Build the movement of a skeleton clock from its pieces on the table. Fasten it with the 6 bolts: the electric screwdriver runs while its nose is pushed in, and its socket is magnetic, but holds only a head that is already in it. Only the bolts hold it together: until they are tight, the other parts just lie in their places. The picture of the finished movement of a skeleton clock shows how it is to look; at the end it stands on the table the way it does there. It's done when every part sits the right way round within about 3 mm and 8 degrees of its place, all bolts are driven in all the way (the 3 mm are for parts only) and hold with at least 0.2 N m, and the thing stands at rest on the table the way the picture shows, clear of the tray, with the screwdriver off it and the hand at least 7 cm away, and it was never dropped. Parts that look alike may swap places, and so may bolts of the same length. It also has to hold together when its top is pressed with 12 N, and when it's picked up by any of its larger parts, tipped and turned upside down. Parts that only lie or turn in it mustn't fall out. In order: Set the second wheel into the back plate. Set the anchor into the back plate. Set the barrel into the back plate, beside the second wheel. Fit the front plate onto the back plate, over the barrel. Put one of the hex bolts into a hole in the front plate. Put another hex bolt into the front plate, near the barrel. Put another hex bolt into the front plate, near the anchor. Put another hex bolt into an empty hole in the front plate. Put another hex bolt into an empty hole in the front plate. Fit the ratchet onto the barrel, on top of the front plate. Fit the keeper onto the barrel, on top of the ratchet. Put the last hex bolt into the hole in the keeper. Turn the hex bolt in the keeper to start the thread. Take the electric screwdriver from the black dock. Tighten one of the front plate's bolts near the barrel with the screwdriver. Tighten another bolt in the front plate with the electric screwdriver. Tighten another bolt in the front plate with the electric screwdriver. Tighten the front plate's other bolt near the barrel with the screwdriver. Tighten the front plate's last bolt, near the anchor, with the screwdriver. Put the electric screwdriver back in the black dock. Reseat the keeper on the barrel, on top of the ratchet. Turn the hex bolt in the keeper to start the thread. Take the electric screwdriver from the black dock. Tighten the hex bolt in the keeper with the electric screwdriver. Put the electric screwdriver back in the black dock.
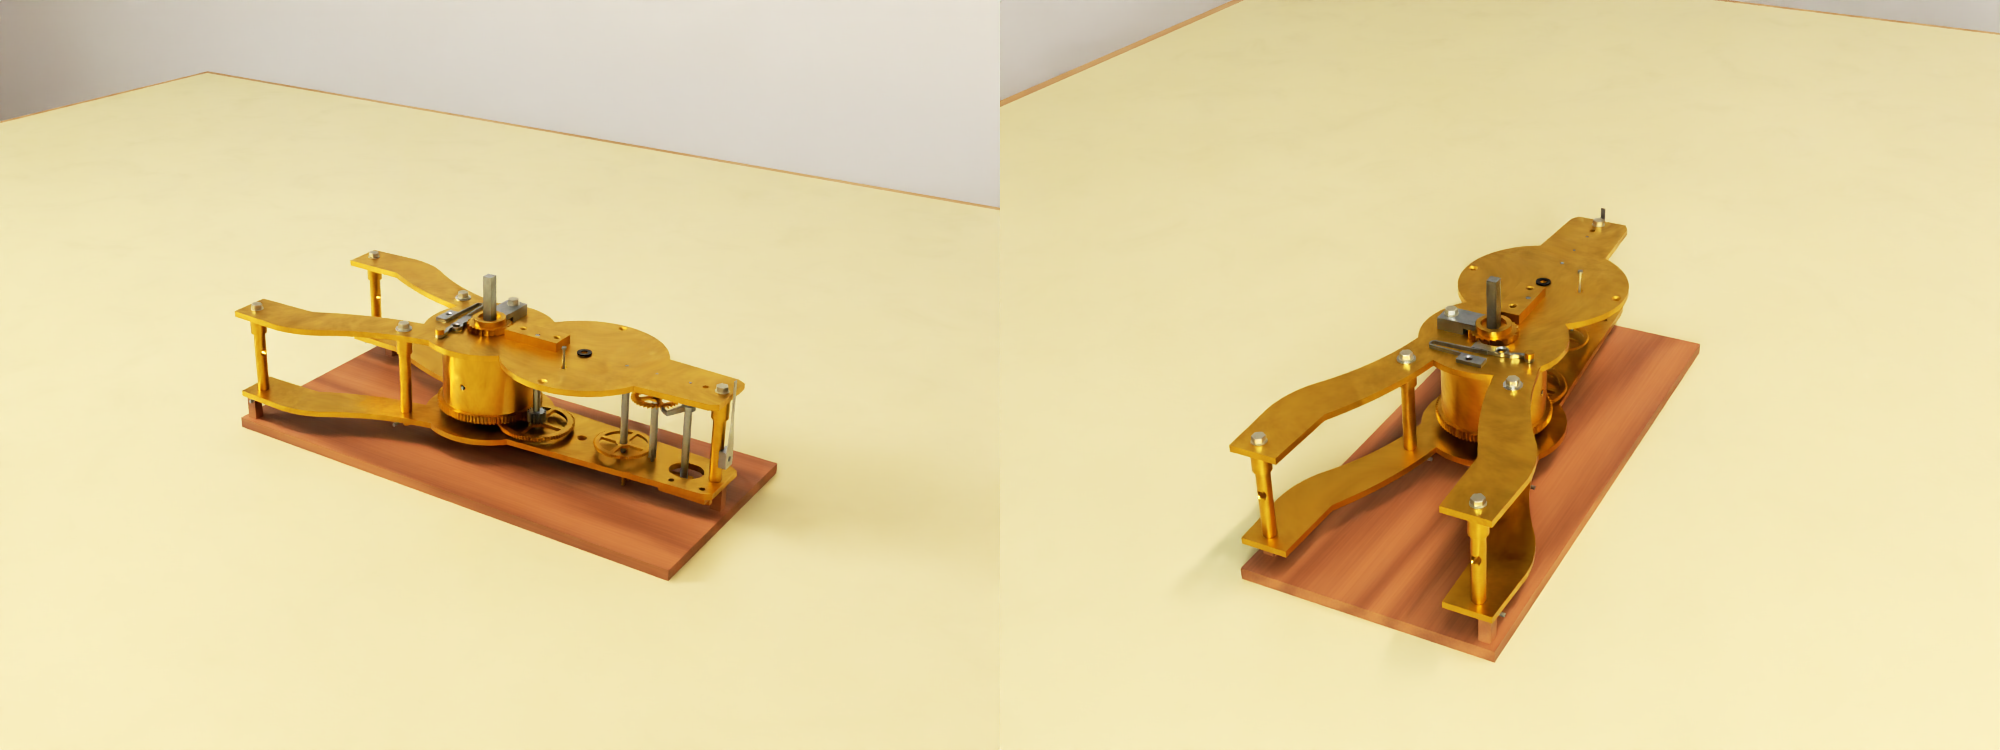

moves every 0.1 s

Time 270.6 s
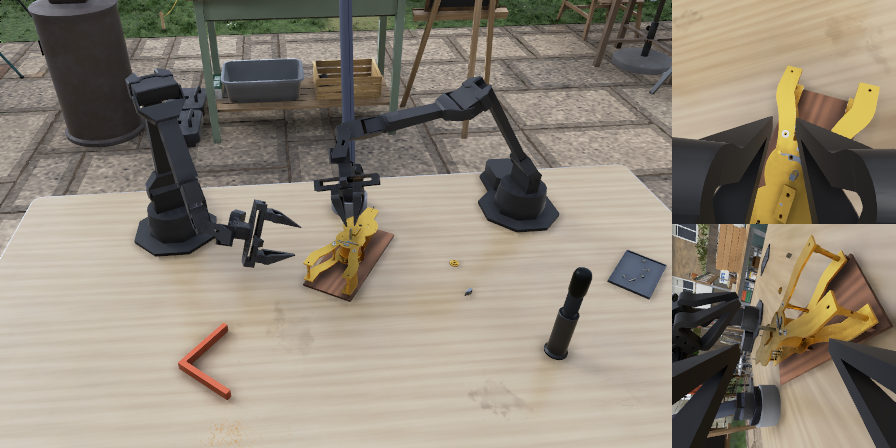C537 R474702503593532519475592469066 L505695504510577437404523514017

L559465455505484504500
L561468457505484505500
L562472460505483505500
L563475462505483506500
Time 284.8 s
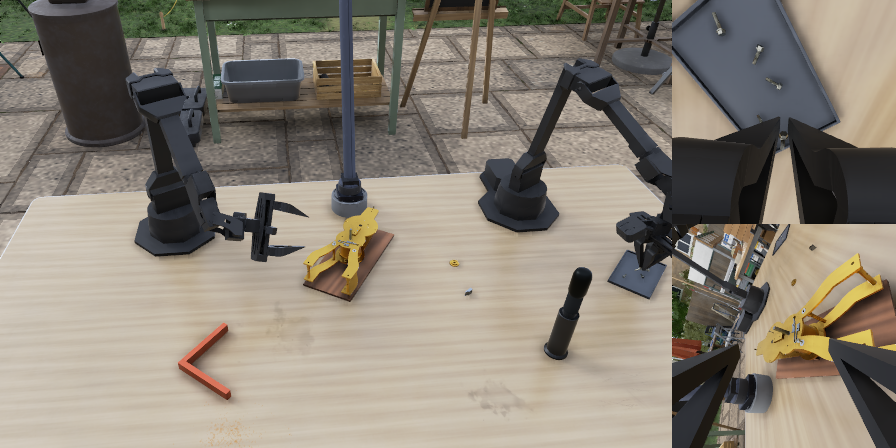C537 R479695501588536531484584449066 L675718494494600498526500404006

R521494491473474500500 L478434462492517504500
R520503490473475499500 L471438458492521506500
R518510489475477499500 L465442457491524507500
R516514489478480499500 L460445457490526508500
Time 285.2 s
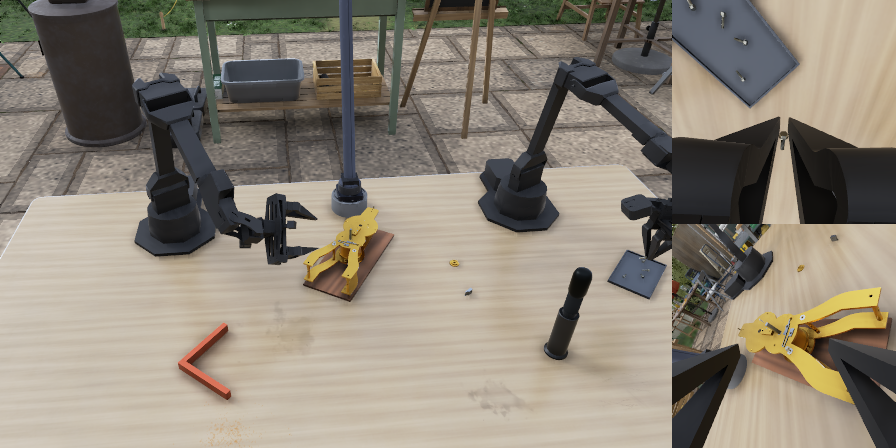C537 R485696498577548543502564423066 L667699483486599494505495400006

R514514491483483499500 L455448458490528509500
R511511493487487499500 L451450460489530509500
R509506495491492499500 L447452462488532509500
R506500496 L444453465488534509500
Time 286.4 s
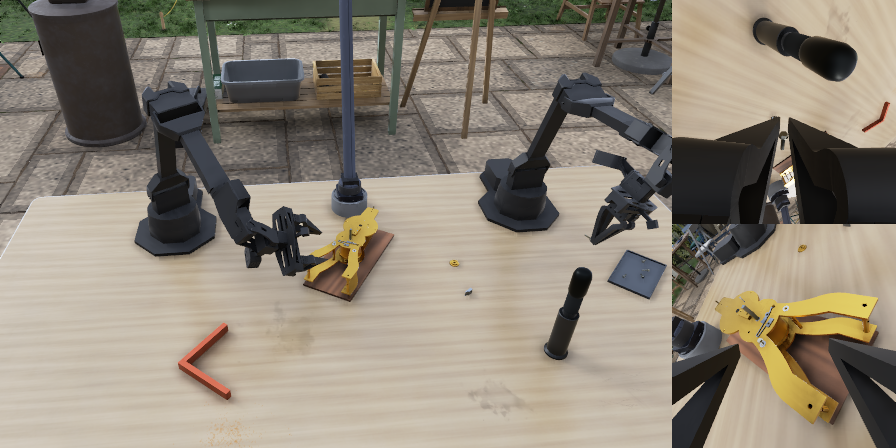C537 R488702496569556546515551415066 L617667458449586499424454453006

L440476498485534512500
L441478500485534512500
L441480502485534512500
L442482505484534513500
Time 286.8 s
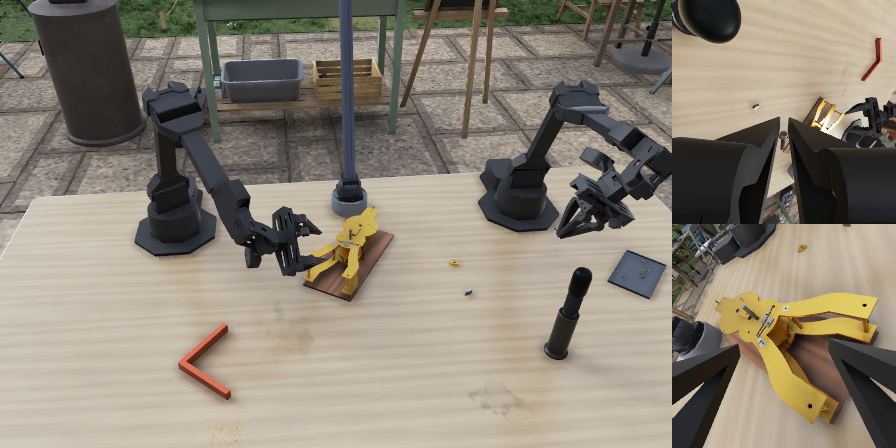C537 R488702496569556546515551415066 L601663457441580507420442486006

L442484507484534514500
L443485509484533515500
L444486511484533515500
L444487514484532516500
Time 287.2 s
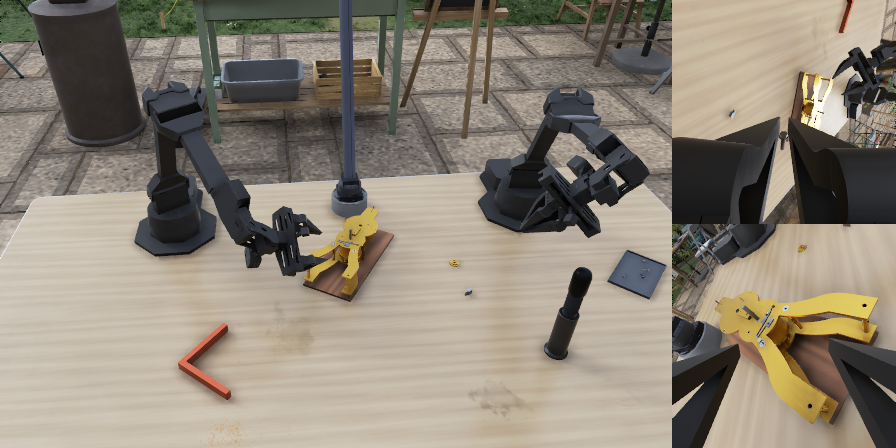C537 R488702496569556546515551415066 L582661460434572520433431528006

L445488516484532516500
L445490518485532517500
L446492519485531518500
L446494521485531520500
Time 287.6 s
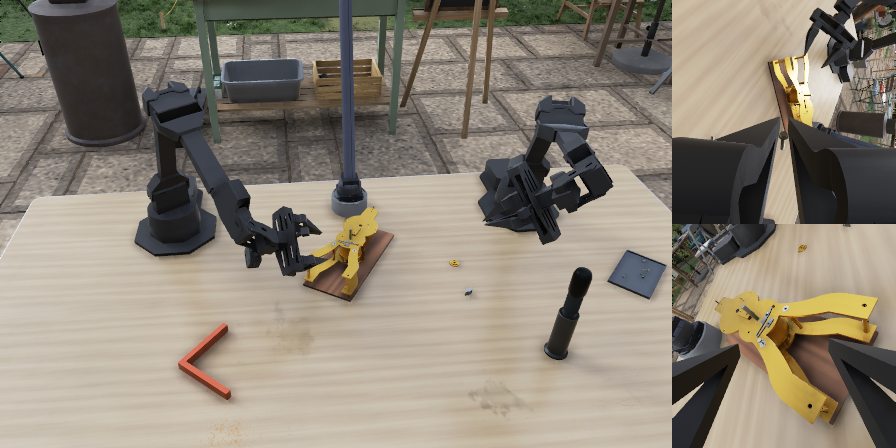C537 R488702496569556546515551415066 L567660464431565532457428554006

R504493498498499498500 L447496523485530521500
L448497525485530522500
L448499527486529523500
L448501528486528524500
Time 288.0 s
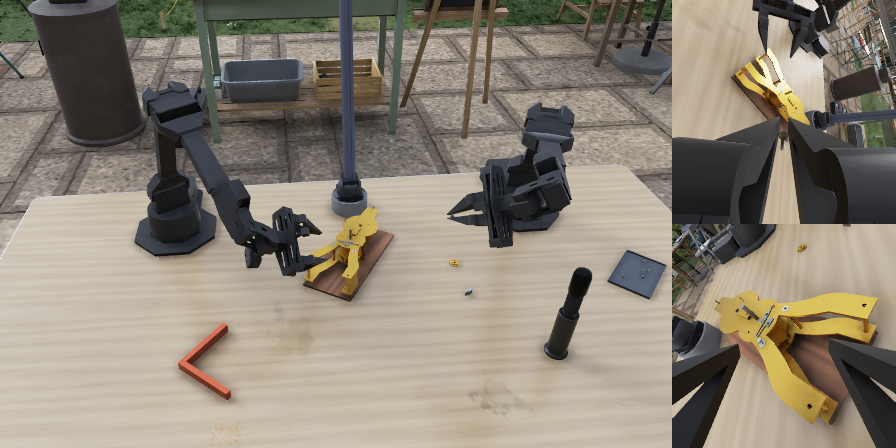C537 R488702496568556546515551415066 L549662471431555548499433574006

L448504529487527525500
L449507531488526526500
L449511533489526527500
L450514535489525528500
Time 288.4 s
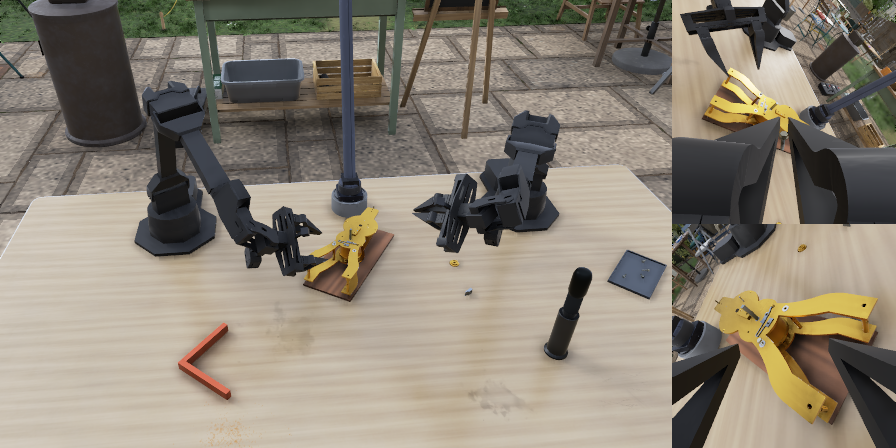C537 R488702496568556546515551415066 L534667480434543562537448577006

L450518537490524528500
L451522539490522529500
L453529540492520529500
L456536540493518529500
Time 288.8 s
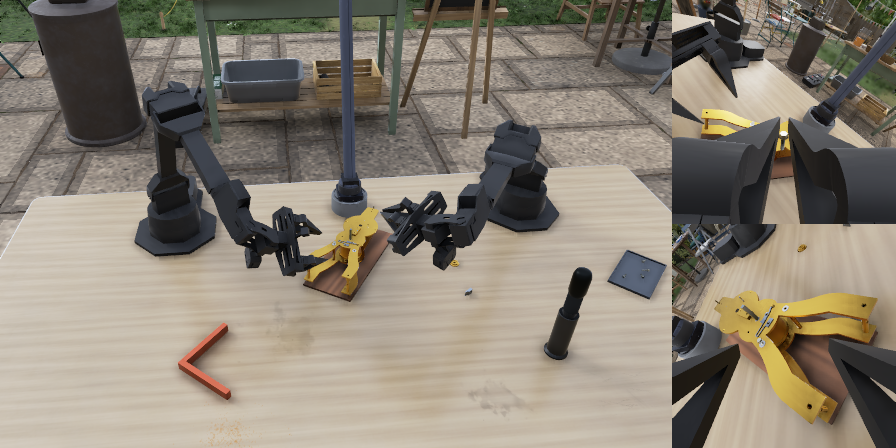C537 R488702496568556546515551415066 L519676491440532574569473568006

L462542537494515526500
L468546532495511522500
L477546524497508516500
L485543515498505510500
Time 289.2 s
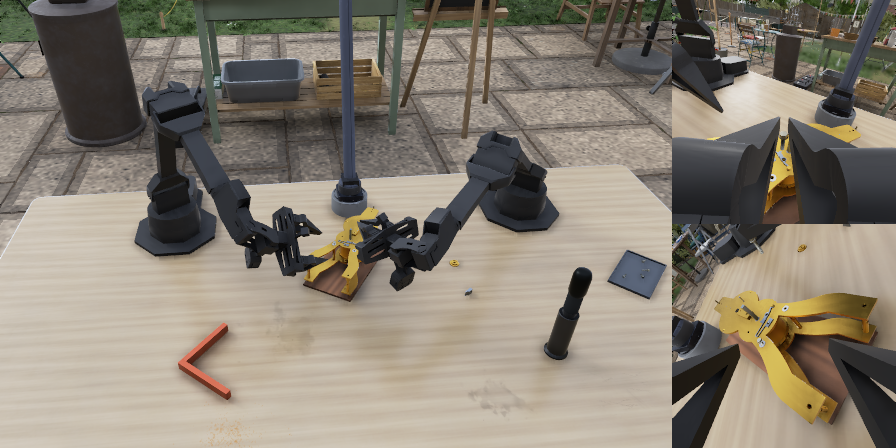C537 R488702496568556546515551415066 L509689501444523580581494558006

L492535508499502506500
L496524503
L497514502
hold
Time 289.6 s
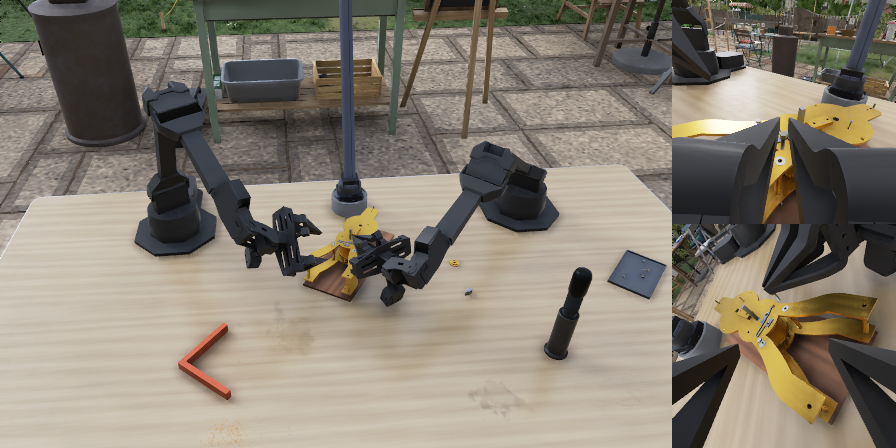C537 R488702496568556546515551415066 L507703503445520581583499556006

hold
hold
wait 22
L498494502
L498497502
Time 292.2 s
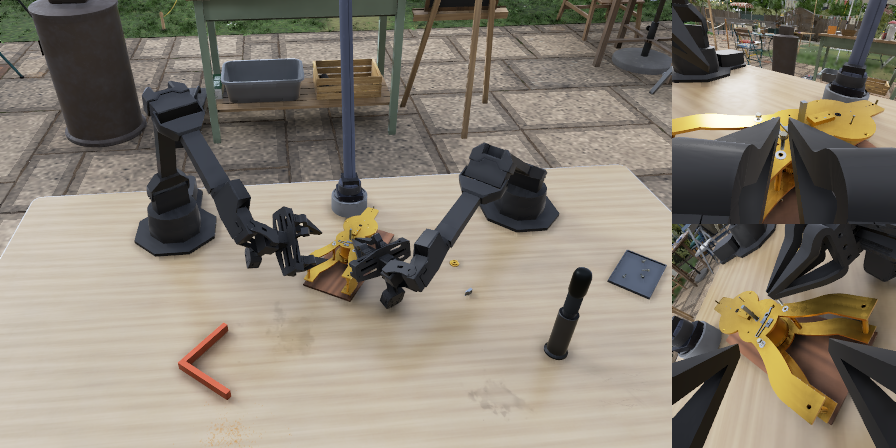C537 R488702496568556546515551415066 L507704503445520581583499556006

L497499502
L497502502
L497502502
L498501502
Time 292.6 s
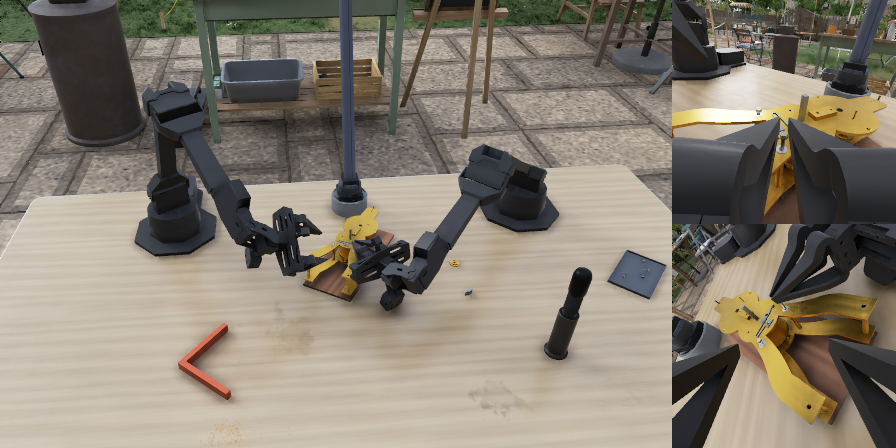C537 R488702496568556546515551415066 L507706503445520581583499556006

L498500502
L498498501
L498497501
hold
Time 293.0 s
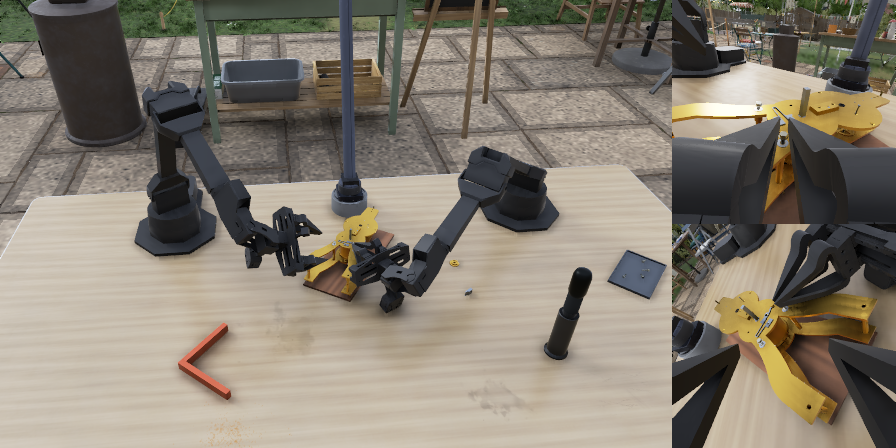C537 R488702496568556546515551415066 L507708503445520581583499556006

hold
hold
hold
hold
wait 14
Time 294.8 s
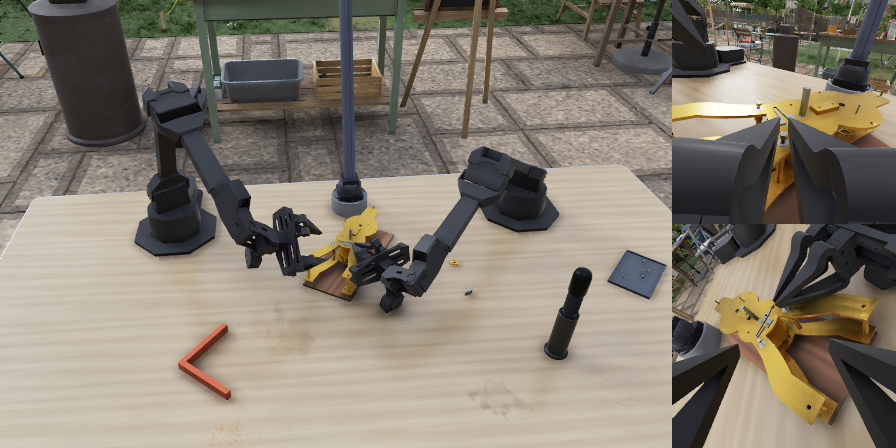C537 R488702496568556546515551415066 L507708503445520581583499556006

hold
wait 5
L498494501498501502514
L498494501498501502511
hold
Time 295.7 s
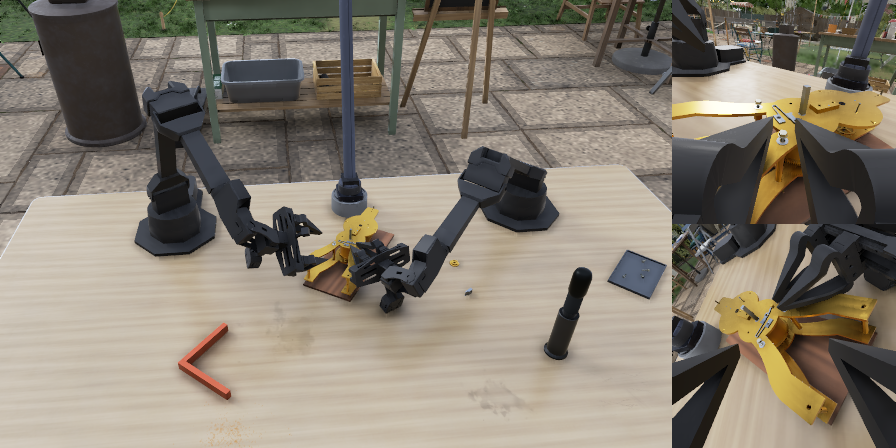C537 R488702496568556546515551415066 L507708503445520581583499556016

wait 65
L498490500
L500480497498500503500
L502470494497500504500
L505462490496499504500
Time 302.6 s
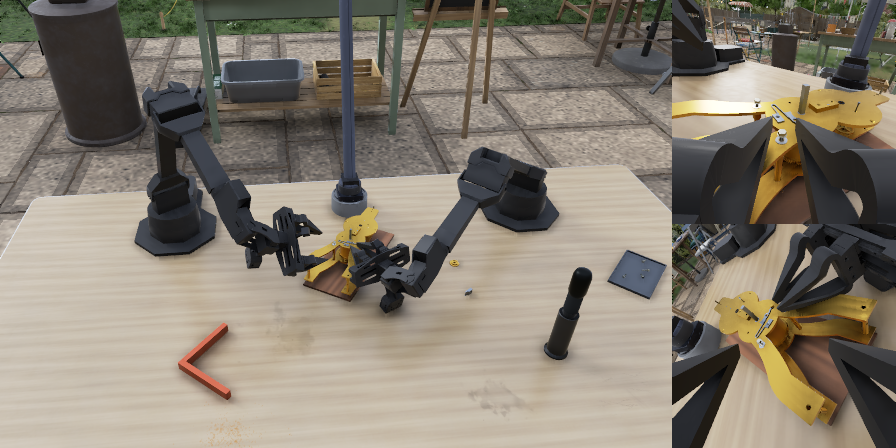C537 R489702496568556546515551415066 L507708503446520582583498556017

L508456486
L515452480495497501500
L523453477495496497500
L535455472494494491500
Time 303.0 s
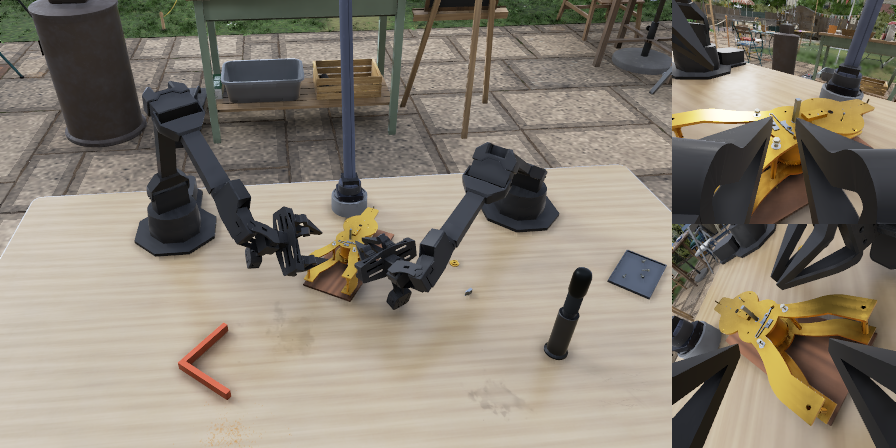C537 R489702496568556546515551415066 L510702500445522581582496557017

L547459469493491485500
L557466468492489480500
L563473469492487477500
L567480474493486475500
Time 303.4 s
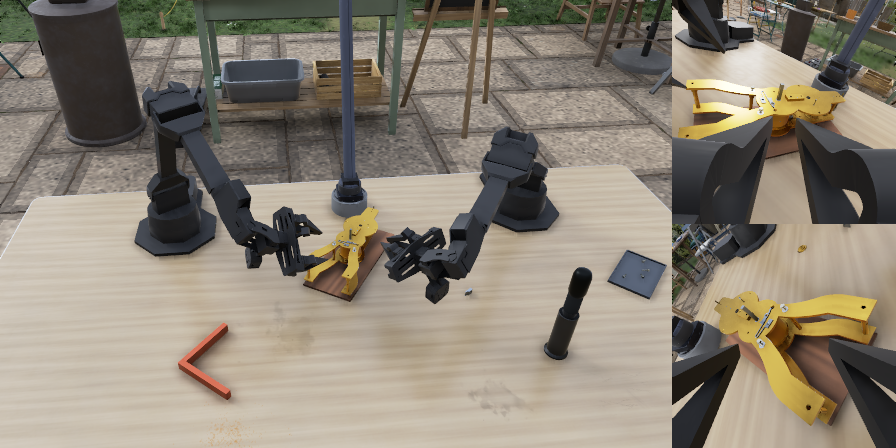C537 R489702496568556546515551415066 L523696492444535575575484564017

L569485479493485474503
L570489483494484473500
L570491486494484473496
L570494489494484473500
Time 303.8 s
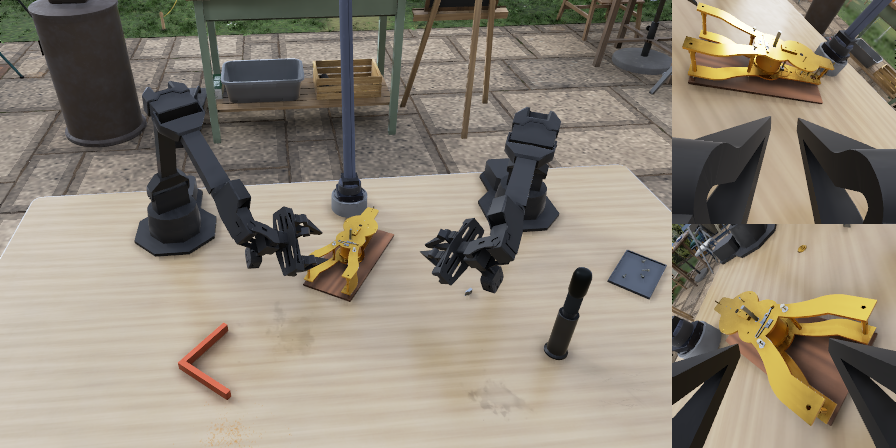C537 R489702496568556546515551415066 L545696485447554565557466575019

L571496491494485474500
L571497494494485474500
L572498496495485474500
L573498499495485474500
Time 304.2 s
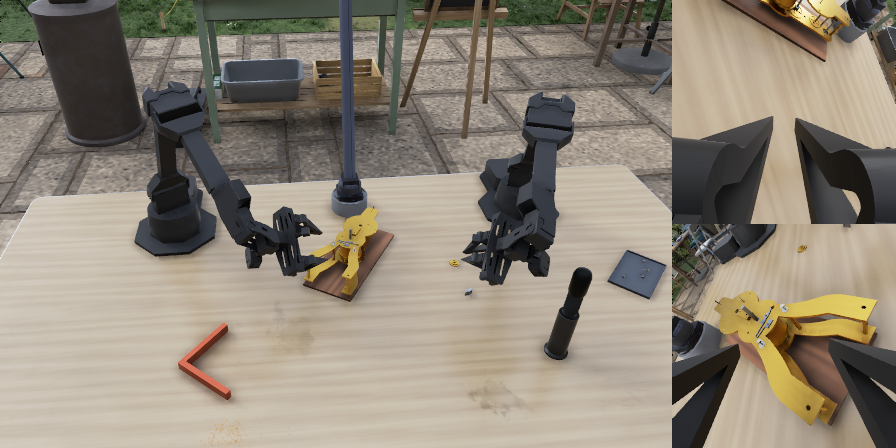C537 R489702496568556546515551415066 L567699483456571555531455583016

L573499501495485474503
L573499503495485474500
L573499505496485474495
L573498507496485474500
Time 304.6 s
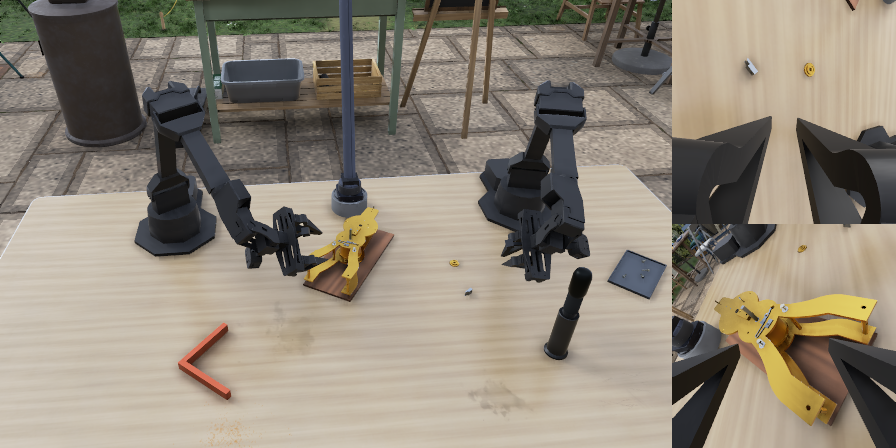C537 R489702496568556546515551415066 L592702484473584548500451587014

L573498508496485474500
L573498510495485473500
L573497511495486473500
L573497513495486473500
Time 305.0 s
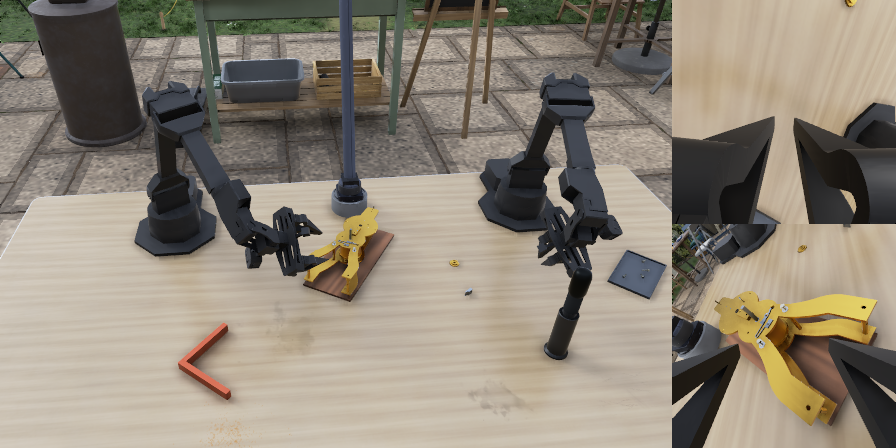C537 R489702496568556546515551415066 L615704487492590544472456585014

L574496513496486473503
L574496515496486473500
L574496516496487472497
L573496516495487472500
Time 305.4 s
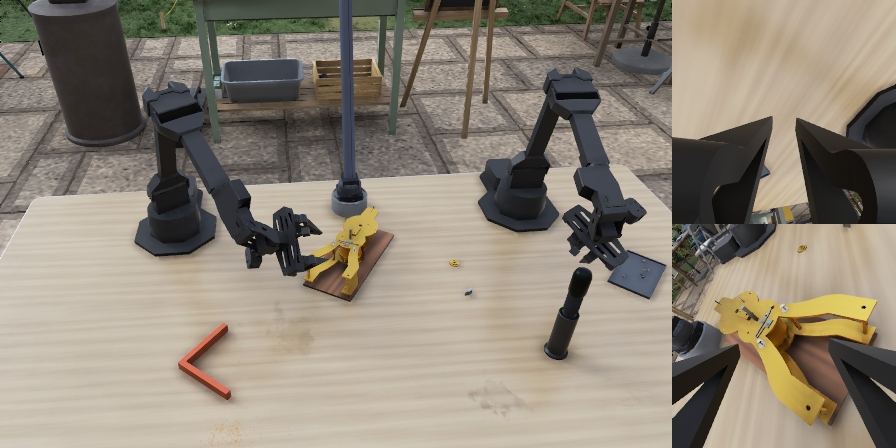C537 R489702496568556546515551415066 L634706491509590543451467581017

L572498516495488472500
L570504515497489473500
L566511514498491475500
L555518510499493479500
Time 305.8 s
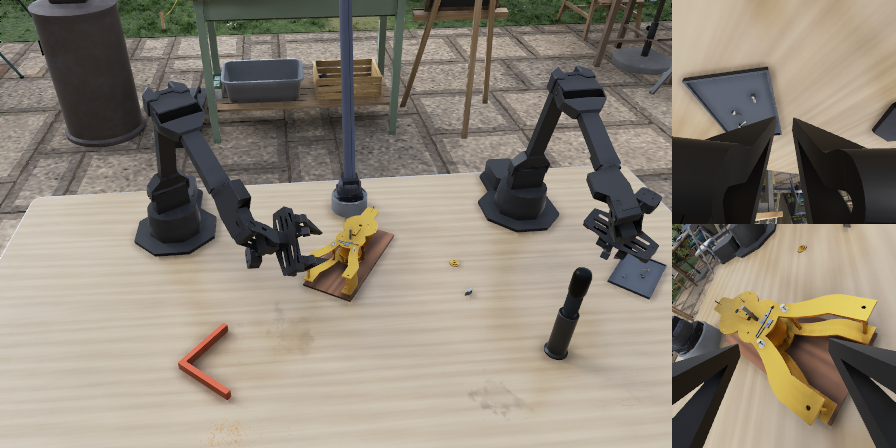C537 R489702496568556546515551415066 L659708497532584543433488573013

L543526507500496484500
L529530504499498489500
L518531502499499493500
L510527501
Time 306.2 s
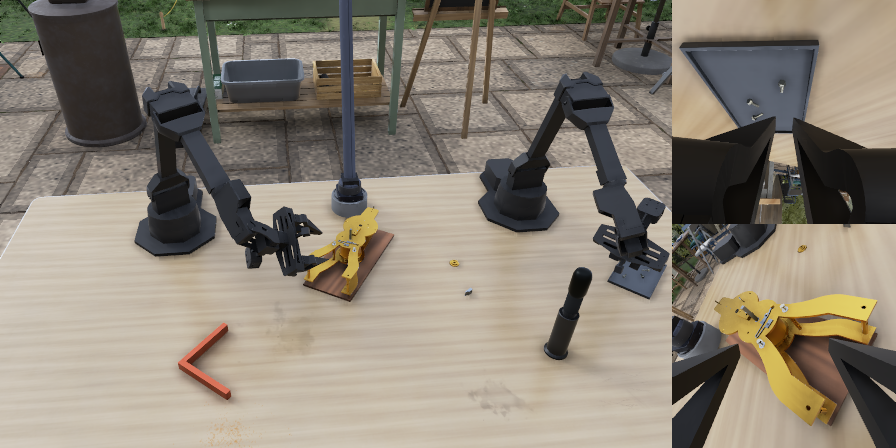C537 R489702496568556546515551415066 L669718499542579545429498570013

L506520500
L504511500
L503505500
hold
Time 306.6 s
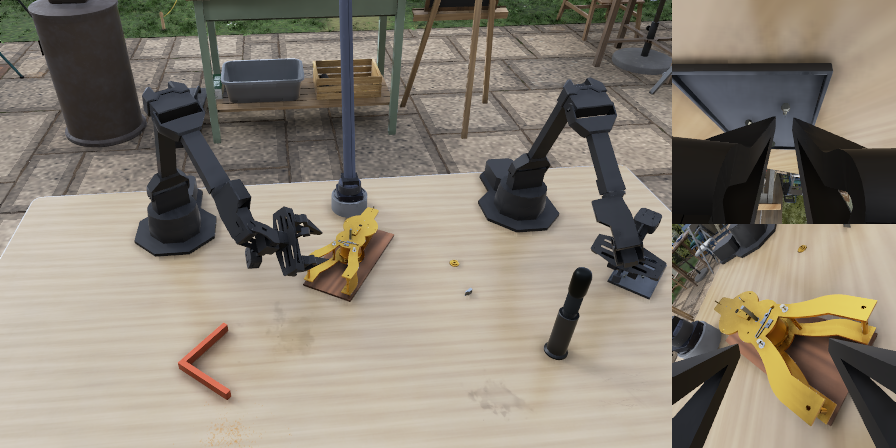C537 R489702496568556546515551415066 L670723499543578545429499570013

L503499500
hold
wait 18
L502499499
L501501498
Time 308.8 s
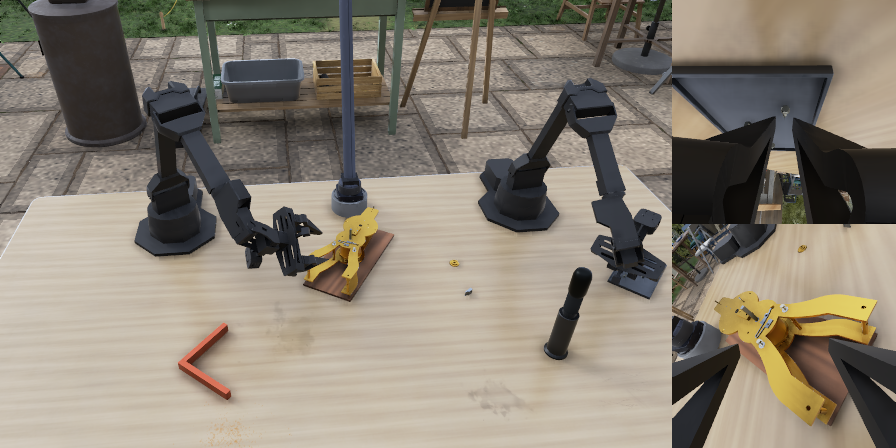C537 R489702496568556546515551415066 L670724499543578545429499570013

L501504497
L501504497
L501503496
L501502496
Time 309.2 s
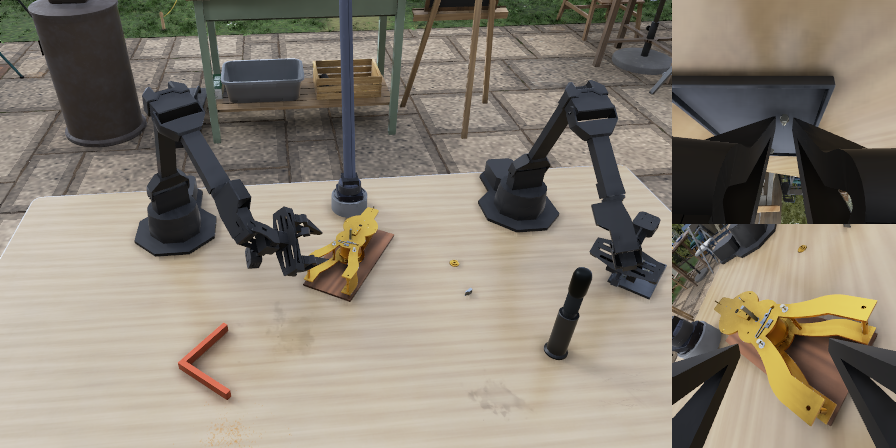C537 R489702496568556546515551415066 L670725499543578545429498570013

hold
L501499496
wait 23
L501497496
L502494496498500499500
L502492496497500499500
hold
L502492496497500499487
hold
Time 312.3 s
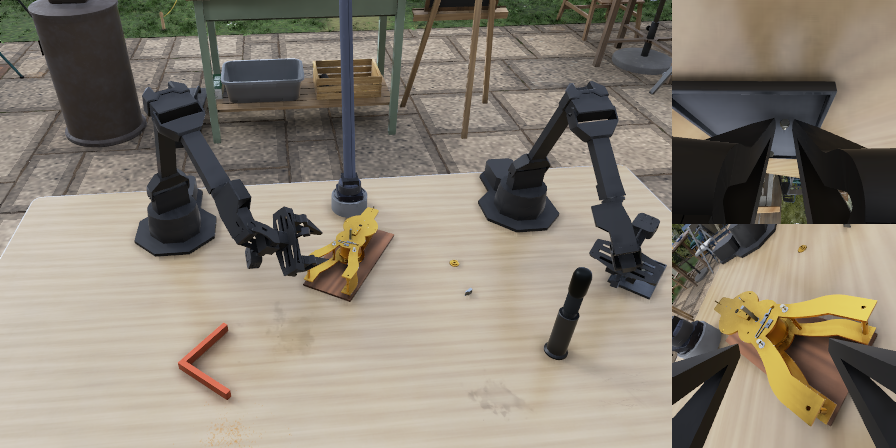C537 R489702496568556546515551415066 L670726499543578546429498570013

hold
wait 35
R503492500 L502491496
R506486504498500497500 L502486495
R509478509498501495500 L502481493496500499500
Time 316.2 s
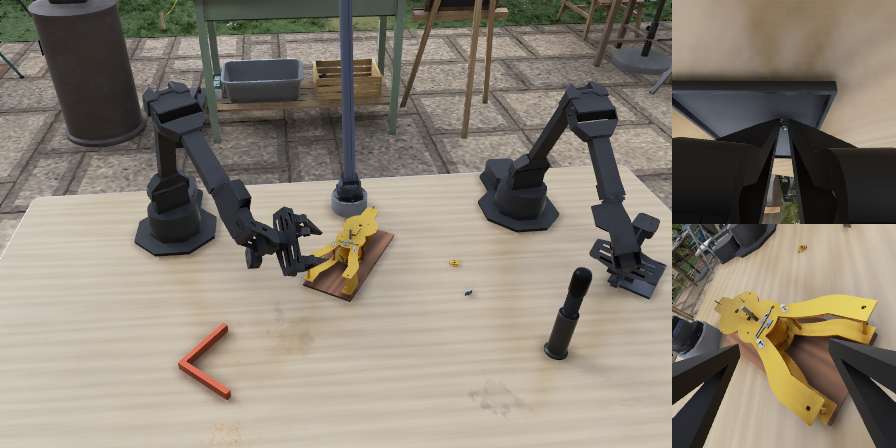C537 R489702496568556546515551415066 L670726499543578546429498570006

R515470518498501493500 L501474492496501499500
R519464527499501491500 L497469490496502500500
R524461538499501490500 L489466487496504503500
R527460547500502488500 L477464483495507505500
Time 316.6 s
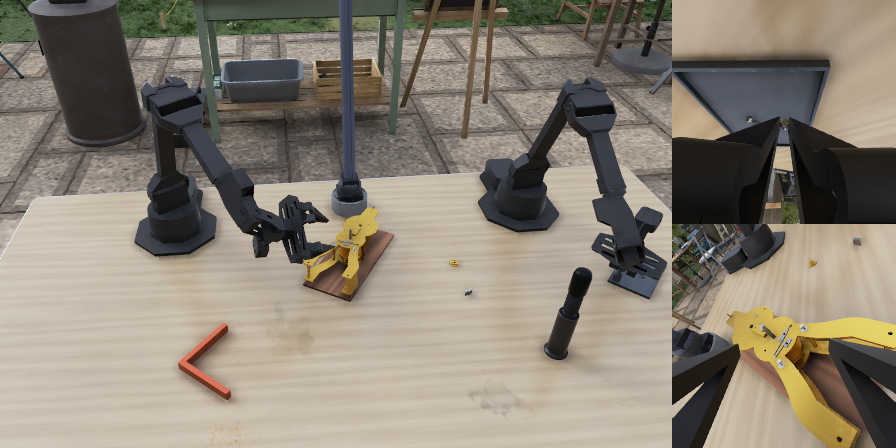C537 R493696502572553545517550415066 L669721498542579545429497571006

R527464555501502487500 L462465479494511509500
R524472560502503487500 L449468476494514512500
R519484559502503489500 L439472475494516515500
R514495556502504491500 L433476475494517517500
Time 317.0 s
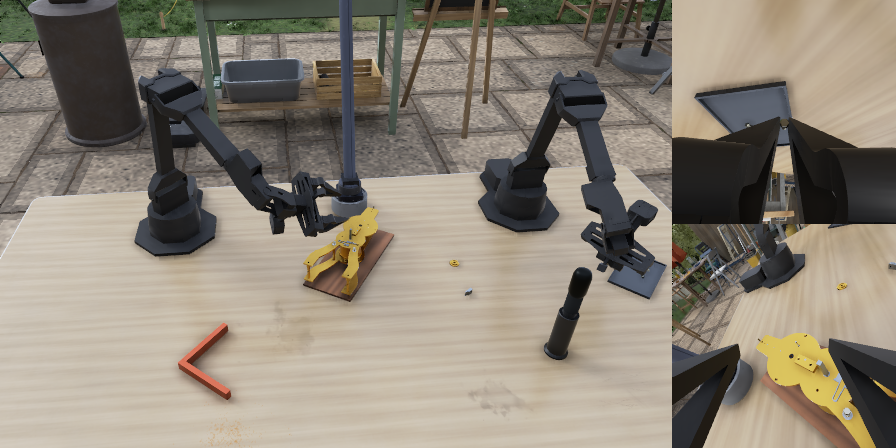C537 R501690520578543545521549416066 L656714493537584538440491579006

R509504547502505493500 L429478478494518518500
R504509538 L428480481494519518500
R501507527501504497500 L426481485495519518500
R500503518 L425481488495520518500
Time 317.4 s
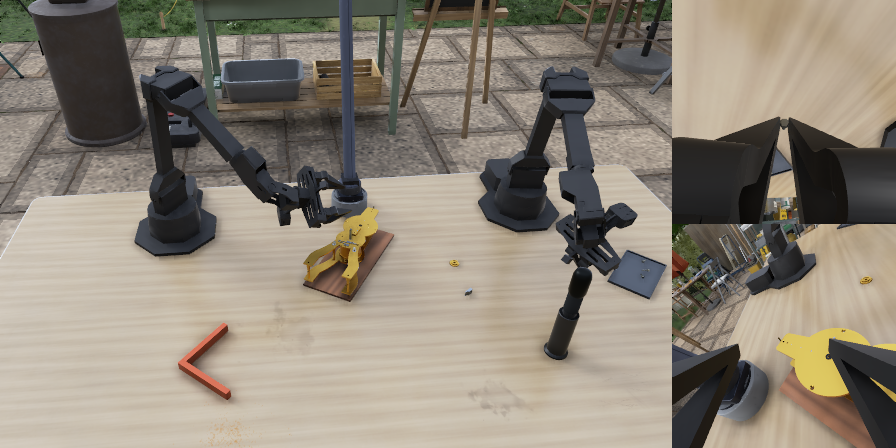C537 R503694532581540543520550416066 L637711489528591531456483588006

R500498510500503498500 L425481492495520519500
L425481495495521519500
L425481499496520519500
L425481502496520519500
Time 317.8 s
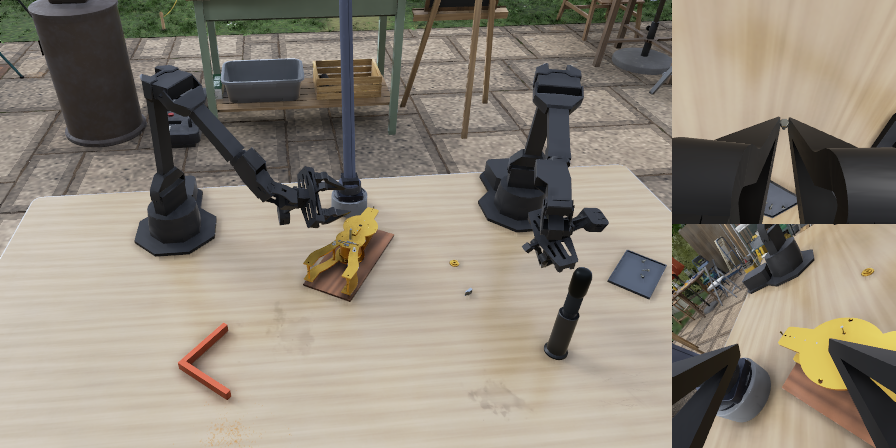C537 R503697535582540541517551416066 L614709488516595526480477595006

L424480507496521519500
L424479510496521519500
L425479514497521520500
L427478517497521520500
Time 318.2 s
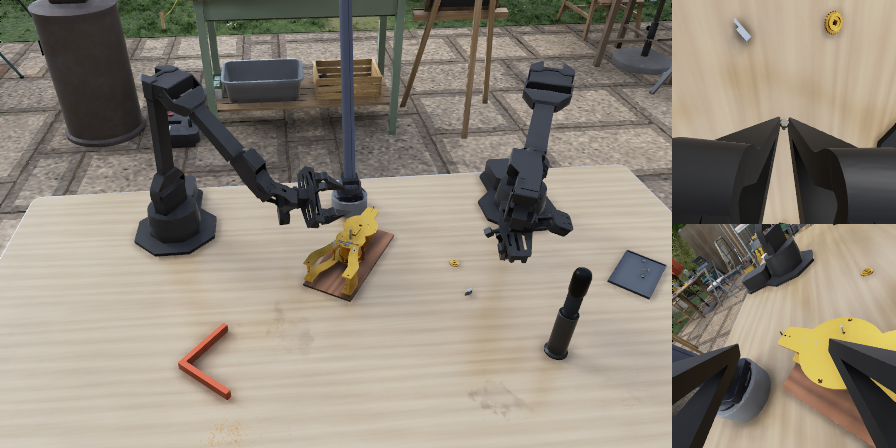C537 R503697535582540540517551416066 L591706491503597524506476597006

L429478521498520520500
L430477525498520520500
L431477529499520520500
L432478533499520520500
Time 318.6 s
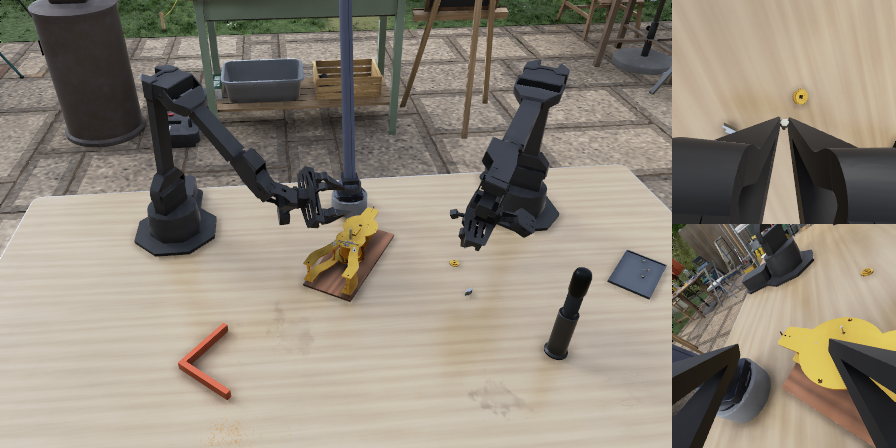C537 R503697535582540540517551416066 L568703500488595528535478591006

L434481536500520520500
L436483539501520520500
L438484543502520520500
L440485545503519519500
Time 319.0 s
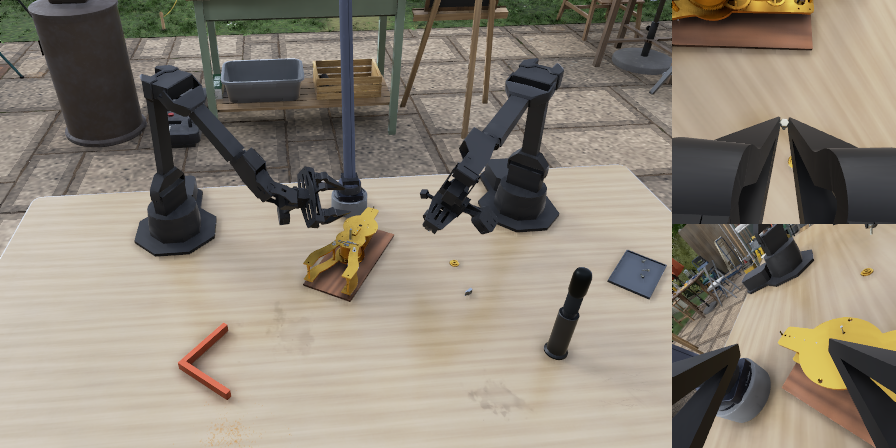C537 R503697535582540540517551416066 L551701511479592533555483582006

L443487549503519519500
L447489552504518519500
L450491554504518518500
L455495554505516517500
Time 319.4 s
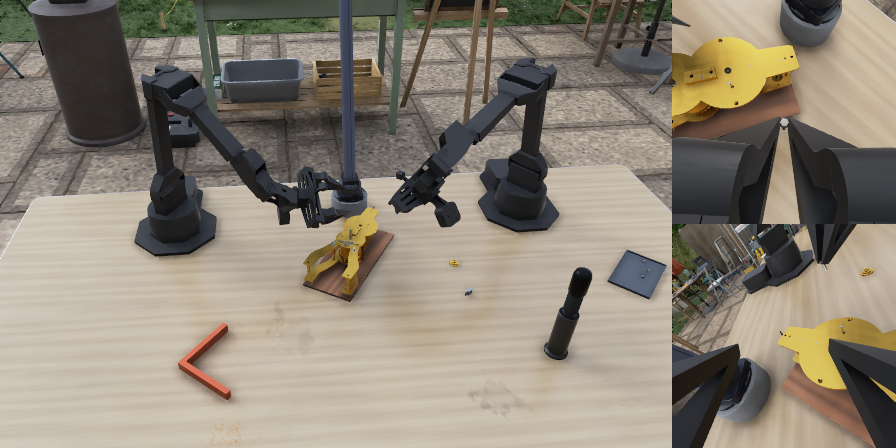C537 R503697535582540540517551416066 L532698528468584544575494566006

L462501550505514514500
L470507542504511512500
L479513529503507509500
L486517518502504506500
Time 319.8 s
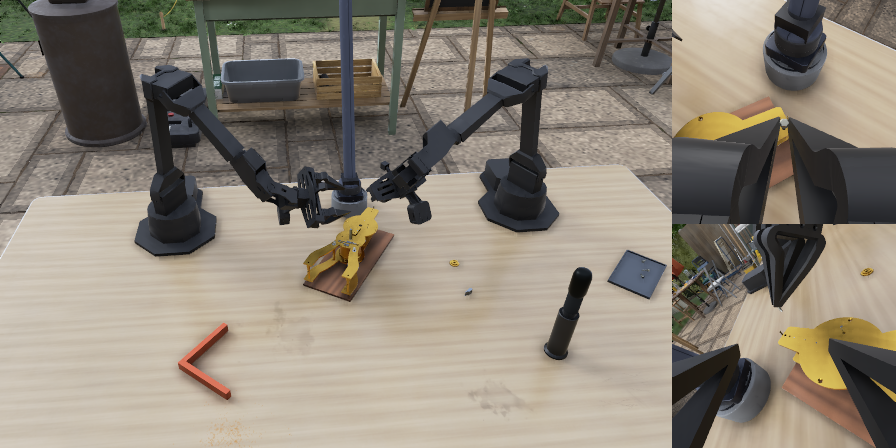C537 R503697535582540540517551416066 L522701542465578552584501555006

L492517509501502504500
L495514505
L497507503
hold
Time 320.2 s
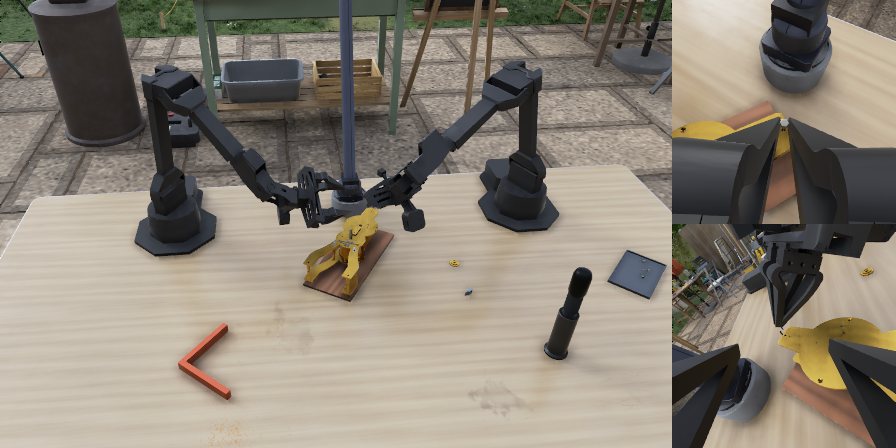C537 R503697535582540540517551416066 L521707544464576553584502554006

hold
hold
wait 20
L497498501
L496500500
